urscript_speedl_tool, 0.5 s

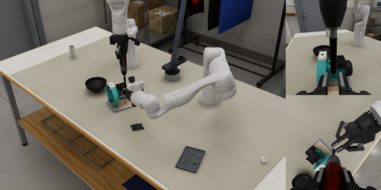R -127 757 1497, 0 100 0, -27 0 -96, 30. L -117 925 1476, -40 26 88, 91 1 41, 16. Camera 1095, -2 54 84, 100 4 0

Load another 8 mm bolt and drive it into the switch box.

speedl(in_tool([0.000, 0.000, 0.000, 0.00, 0.00, 0.00]), a=5) # right
rq_move(198) # right
speedl(in_tool([0.000, 0.001, -0.013, 0.00, -0.01, -0.01]), a=5) # left
rq_move(222) # left
